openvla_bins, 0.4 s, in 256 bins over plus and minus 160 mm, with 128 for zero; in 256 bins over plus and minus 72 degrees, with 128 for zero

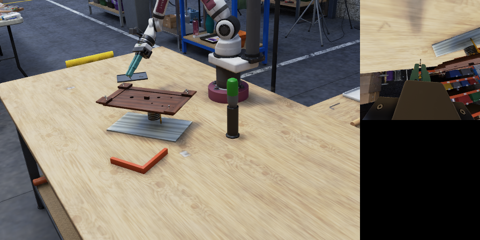R -208 -191 1608, -42 88 -22, 62 10 -78, 6. Camera 667, -6 -89 -45

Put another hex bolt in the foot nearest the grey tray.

134 137 58 112 93 146 0
